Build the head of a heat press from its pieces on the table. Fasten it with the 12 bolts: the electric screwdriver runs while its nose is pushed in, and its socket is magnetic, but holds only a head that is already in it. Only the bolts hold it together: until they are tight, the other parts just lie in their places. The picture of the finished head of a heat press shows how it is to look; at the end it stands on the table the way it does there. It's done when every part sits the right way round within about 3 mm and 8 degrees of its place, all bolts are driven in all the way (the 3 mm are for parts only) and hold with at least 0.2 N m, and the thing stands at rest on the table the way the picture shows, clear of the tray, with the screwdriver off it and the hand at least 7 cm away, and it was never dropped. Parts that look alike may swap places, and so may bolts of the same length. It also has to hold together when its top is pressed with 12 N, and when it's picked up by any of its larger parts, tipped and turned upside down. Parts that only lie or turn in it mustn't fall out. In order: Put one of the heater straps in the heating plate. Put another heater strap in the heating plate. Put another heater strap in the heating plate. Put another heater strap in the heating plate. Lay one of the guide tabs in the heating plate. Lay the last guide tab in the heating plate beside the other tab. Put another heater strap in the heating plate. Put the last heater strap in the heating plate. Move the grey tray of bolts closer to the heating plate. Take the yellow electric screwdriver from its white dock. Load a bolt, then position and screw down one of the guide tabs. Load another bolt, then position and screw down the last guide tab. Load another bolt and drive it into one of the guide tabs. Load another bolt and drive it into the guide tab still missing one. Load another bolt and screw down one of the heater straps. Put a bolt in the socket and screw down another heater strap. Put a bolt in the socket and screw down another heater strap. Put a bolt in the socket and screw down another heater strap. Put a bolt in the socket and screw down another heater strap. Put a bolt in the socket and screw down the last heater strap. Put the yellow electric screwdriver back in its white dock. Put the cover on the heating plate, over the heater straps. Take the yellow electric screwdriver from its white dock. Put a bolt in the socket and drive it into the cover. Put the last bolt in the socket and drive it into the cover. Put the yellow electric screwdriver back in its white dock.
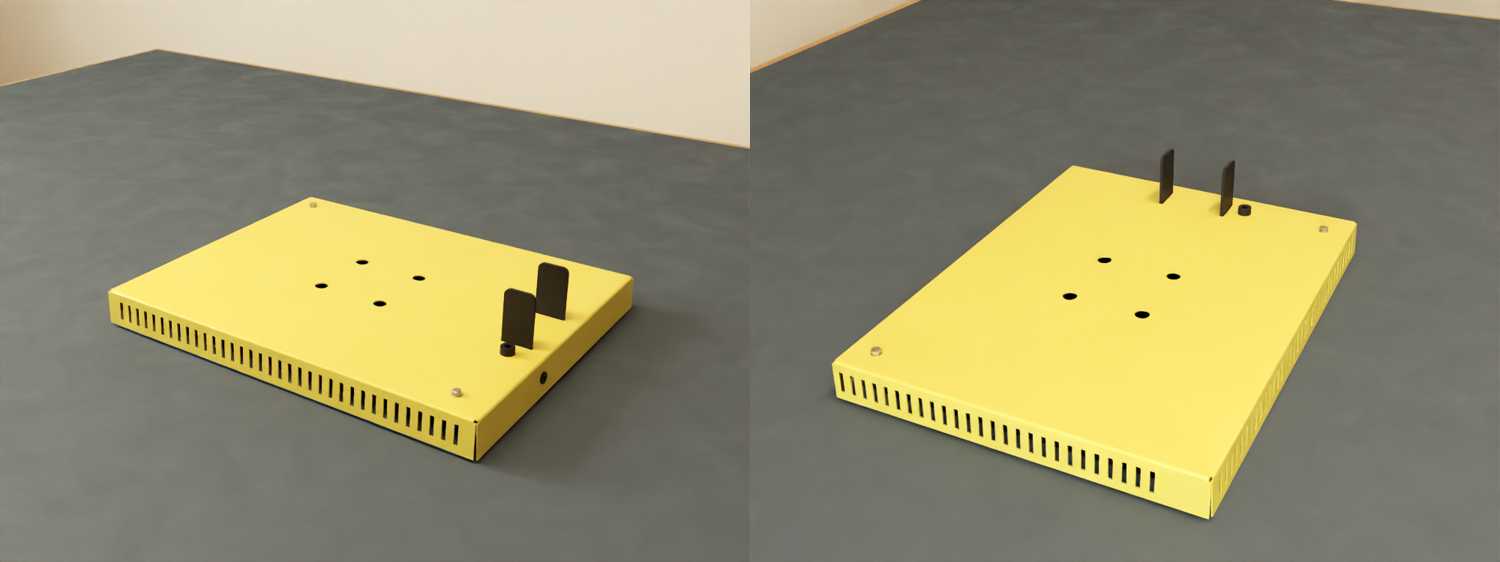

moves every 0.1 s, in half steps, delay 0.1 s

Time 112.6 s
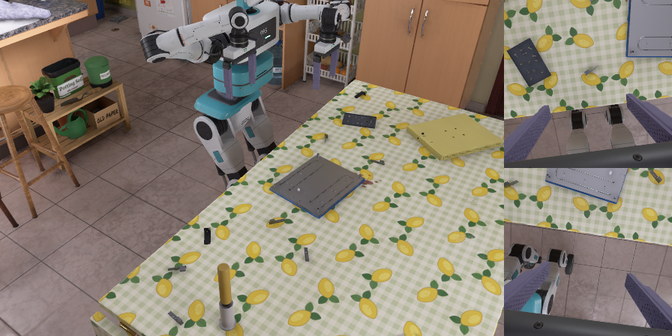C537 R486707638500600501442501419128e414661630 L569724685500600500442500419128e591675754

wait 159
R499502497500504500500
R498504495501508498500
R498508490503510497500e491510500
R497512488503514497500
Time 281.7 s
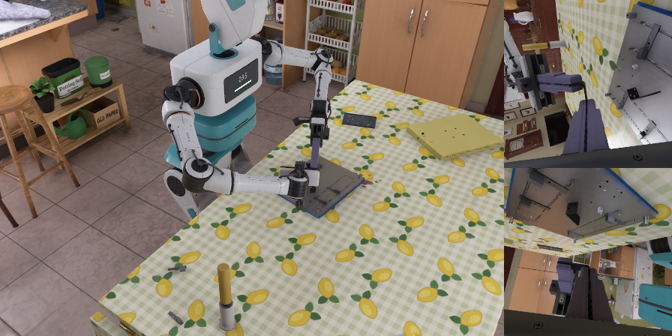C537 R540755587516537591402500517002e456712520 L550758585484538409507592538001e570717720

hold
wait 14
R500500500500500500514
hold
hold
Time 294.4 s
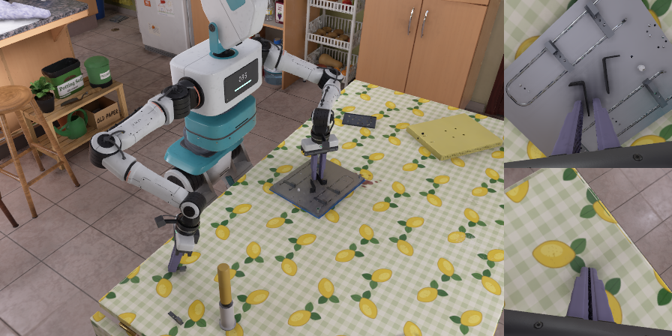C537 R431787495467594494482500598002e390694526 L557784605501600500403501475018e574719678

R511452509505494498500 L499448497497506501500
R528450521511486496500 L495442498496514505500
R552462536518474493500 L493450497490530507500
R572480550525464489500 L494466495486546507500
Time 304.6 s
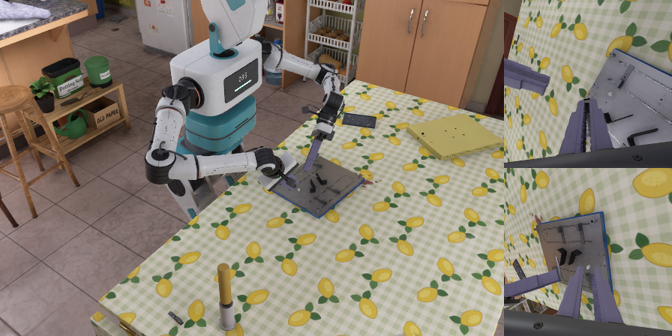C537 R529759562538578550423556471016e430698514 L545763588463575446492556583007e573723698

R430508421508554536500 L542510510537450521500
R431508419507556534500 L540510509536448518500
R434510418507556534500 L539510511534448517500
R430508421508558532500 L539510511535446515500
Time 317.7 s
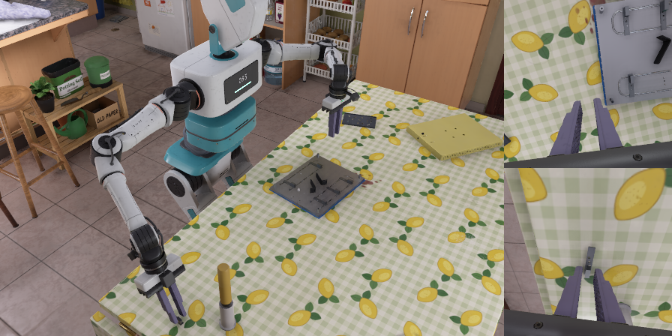C537 R443785449526594476568500573020e391695526 L576761644500600500431501428021e574706718

hold
R500500500
R500500500500500500480
R500500500
hold
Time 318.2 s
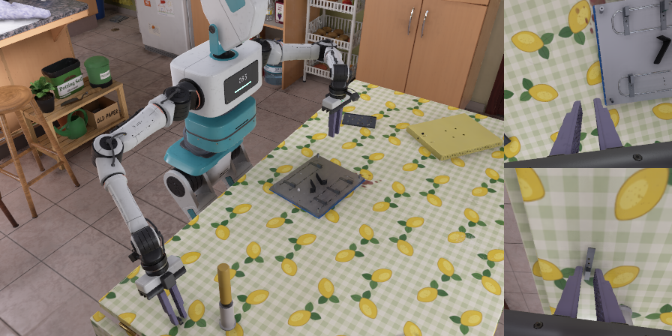C537 R443786448526594476568500573020e392695526 L576761644500600500431501428021e574706718

hold
hold
hold
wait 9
R500492500
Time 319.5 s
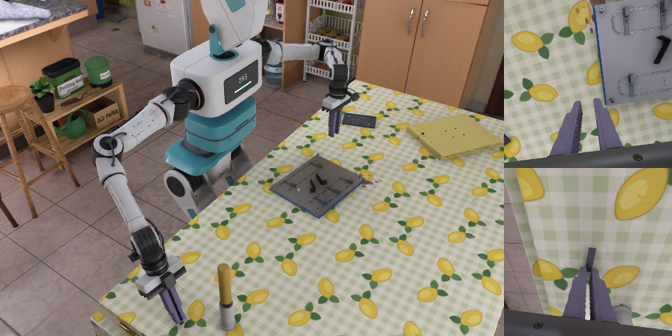C537 R443786449526594476568500573007e392695526 L576761644500600500431501428021e574706718

R500474500
R504458506
R514450524
R529454543
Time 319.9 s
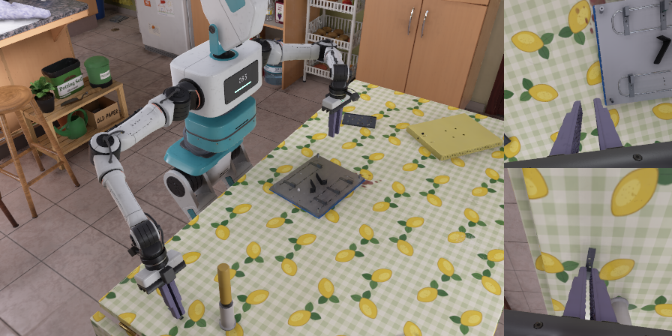C537 R444780450526594476568500573007e390694527 L576761644500600501431501428021e574706718

R541474564
R549492581
R551500586
R554498585e490502509
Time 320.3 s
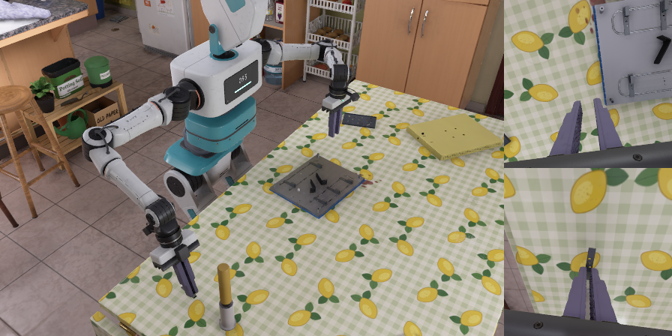C537 R453775465525593475568501573007e385692531 L576761644500600501431501428021e574706718

R555498588
R557498589
R557498584
R556498582
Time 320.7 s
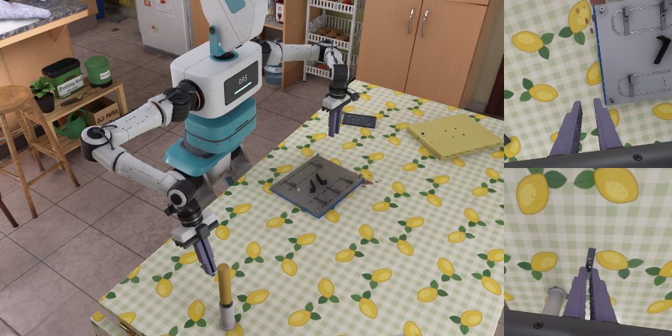C537 R466774484525593475568501573007e383692532 L576761644501600500431501428021e574706718

R552498584
R553496587
R558496587500502500500
R560498588
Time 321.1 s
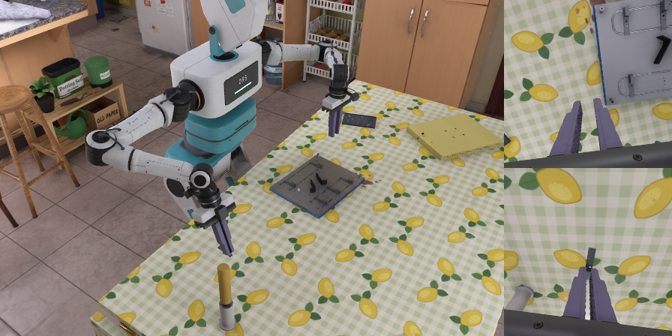C537 R478773502525594475568500573007e387693529 L576761644500600501431501428021e574706718

R560500588e558514467
R557502589
R552504589e576514468
R551502586 Le500502500
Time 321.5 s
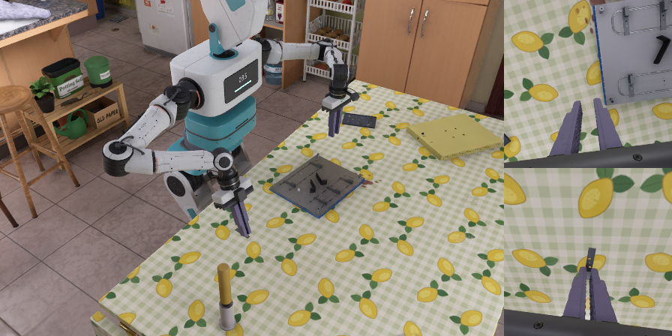C537 R491774521525594475569501572007e400697521 L576761644500600501431501428021e574705718

R553498583e593518473
R554500581
R556496580
R555498583e615520497
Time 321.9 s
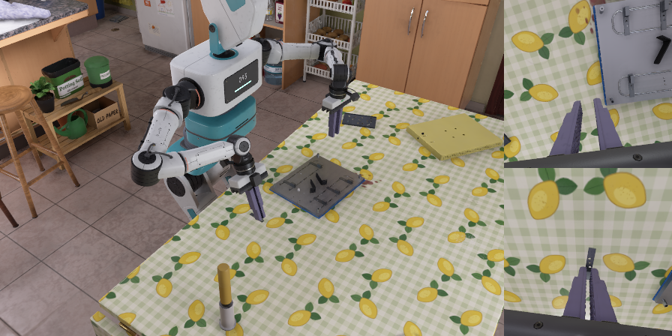C537 R503773540525594475569501572007e421702515 L576761644501600501431501428021e574705718

R555498583501500498500
R551498586
R549496587e618518526
R551496586
